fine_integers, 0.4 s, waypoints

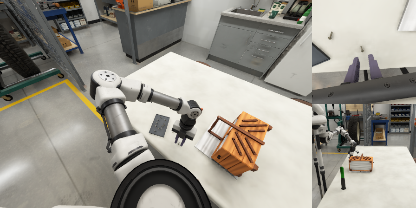R 523 -94 39, -28 12 -95, -41 -91 0, 22. Base. Head 5 49. Camera 248 7 663, 65 6 -76, 9 -100 0
52284,-9376,3866,-29754,6395,4714,2206,0,0,0,943,8568

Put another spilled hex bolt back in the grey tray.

52268,-9371,3367,-29769,6364,4713,1806,-9,-16,-4,953,8568
